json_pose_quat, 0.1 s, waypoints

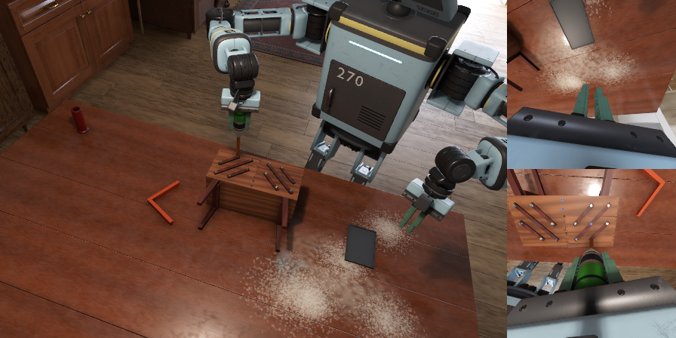R 436 -238 294, -2 1 -100, 58 -81 -2, 37. L 406 329 252, 34 -5 -94, 17 98 1, 12. Base. Camera 1143 270 1019, -59 -36 -73, -60 79 9
{"right": {"position": [0.436, -0.238, 0.294], "rotation": [0.009, -0.952, -0.306, 0.007], "gripper": 0.037}, "left": {"position": [0.406, 0.329, 0.252], "rotation": [0.174, 0.087, 0.981, -0.012], "gripper": 0.012}, "base": [0.000, 0.000, 0.000]}

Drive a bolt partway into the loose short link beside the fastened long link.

{"right": {"position": [0.437, -0.242, 0.294], "rotation": [0.024, -0.965, -0.260, 0.006], "gripper": 0.000}}
